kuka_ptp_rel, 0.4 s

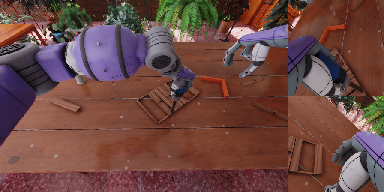R joints 79 71 -23 120 74 -86 26, 485 -300 253, 0 0 -100, 98 21 0, 48, tips 15 15 124, 24 78 125, 6 78 125, -10 40 66. L joints 113 16 -84 104 65 -64 31, 467 -132 153, 2 2 -100, -50 87 0, 27, tips 16 -26 124, 22 -69 125, 4 -67 124, -12 -64 122. Torso joints 361. Base. Head -1 50. Camera 183 -1 476, 64 -1 -77, -1 -100 0

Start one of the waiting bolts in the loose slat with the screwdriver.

R: GRIP(47.4)
L: PTP_REL {A1 -0.06, A2 0.29, A3 0.17, A4 0.20, A5 0.11, A6 0.16, A7 -0.10}
L: GRIP(12.4)
L: SET_thumb({thumb_x 0.6, thumb_y 1.0, thumb_z 0.1})
